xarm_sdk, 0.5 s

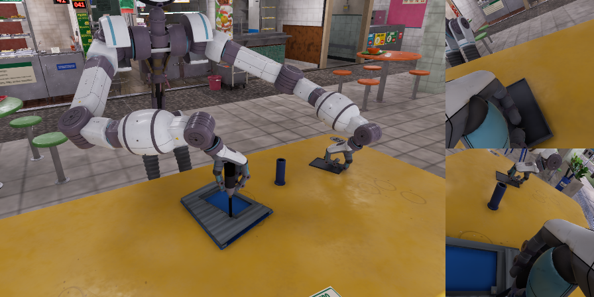R 721 30 908, -2 -6 -100, 10 99 -6, 20, tips 21 32 152, 33 68 153, 10 78 154. L 608 643 765, -7 11 -99, 91 42 -2, 0, tips 24 -43 133, 27 -73 135, 9 -55 93. Base. Camera 1529 -368 1458, -83 38 -42, 43 90 -3
right.set_servo_cartesian([720.9, 30.0, 907.8, -176.4, -1.0, 174.1])
right.set_gripper_position(145)
right.move_thumb(21.3, 31.9, 152.3)
right.move_index(33.3, 67.5, 152.7)
right.move_middle(9.8, 77.7, 154.4)
left.set_servo_cartesian([607.9, 642.7, 764.9, -178.9, -7.2, 114.8])
left.set_gripper_position(3)
left.move_thumb(24.0, -43.2, 132.8)
left.move_index(26.8, -73.5, 135.3)
left.move_middle(8.6, -54.7, 93.1)
base.move(0.0, 0.0, 0.0)

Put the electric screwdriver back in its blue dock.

right.set_servo_cartesian([720.8, 30.0, 909.2, -176.4, -0.9, 174.1])
right.set_gripper_position(35)
right.move_thumb(24.1, 60.9, 143.3)
right.move_index(31.1, 58.2, 148.8)
right.move_middle(8.1, 58.6, 145.4)
left.set_servo_cartesian([607.9, 642.2, 757.2, -178.9, -7.2, 114.8])
left.set_gripper_position(4)
left.move_thumb(24.0, -43.1, 132.9)
left.move_middle(8.6, -54.7, 93.2)
base.move(0.1, 0.0, 0.0)
